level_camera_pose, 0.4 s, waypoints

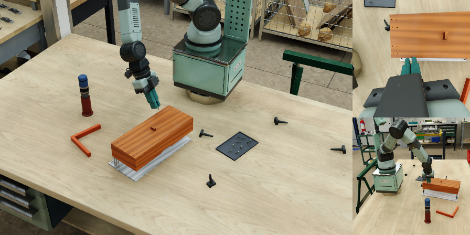R -80 1092 1516, 35 91 -21, -52 0 -85, 6. Camera 1239, 0 61 80, 100 0 0
R480773629535591479448500415006

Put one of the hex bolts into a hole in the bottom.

R481775629535591479448500415000
